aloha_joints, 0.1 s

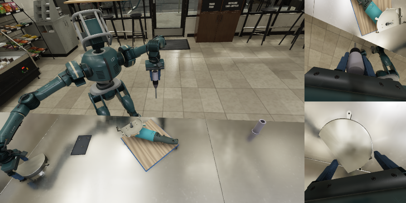R joints 61 77 -70 44 -88 80 -112, 358 -713 800, 0 0 -100, 97 -23 0, 110. L joints 119 33 -95 79 -68 105 16, 493 177 1104, 0 0 -100, -53 -85 0, 38. Torso joints 320. Base. Camera 1137 -291 1618, -62 41 -67, 60 80 -6
[2.084, 0.573, -1.657, 1.384, -1.179, 1.833, 0.287, 0.34, 1.071, 1.352, -1.225, 0.763, -1.536, 1.395, -1.955, 1.00, 0.320, 0.000, 0.000, 0.000]

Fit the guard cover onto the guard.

[2.086, 0.573, -1.656, 1.383, -1.178, 1.835, 0.287, 0.00, 1.058, 1.344, -1.227, 0.755, -1.530, 1.380, -1.956, 1.00, 0.320, 0.000, 0.000, 0.000]
